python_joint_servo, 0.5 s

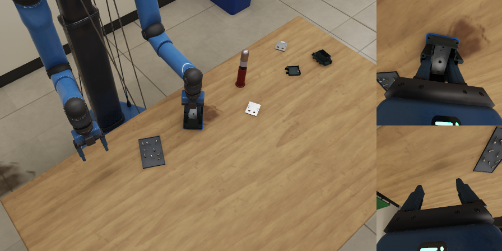R joints 12 -3 117 0 -102 -2, 443 -292 159, 21 -3 -98, 18 98 0, 80. L joints -7 7 89 0 -95 -37, 476 169 60, 0 0 -100, 68 73 0, 40. Torso joints 742. Base. Camera 1246 -477 1359, -45 37 -81, 63 77 -1
right.servo_j([0.209, -0.048, 2.038, 0.009, -1.782, -0.029])
right.gripper.move(0.080)
left.servo_j([-0.114, 0.117, 1.546, 0.000, -1.661, -0.639])
left.gripper.move(0.040)
torso.move(0.742)
base.move(0.000, 0.000, 0.000)

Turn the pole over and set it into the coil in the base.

left.servo_j([-0.114, 0.117, 1.549, 0.000, -1.664, -0.638])
left.gripper.move(0.039)
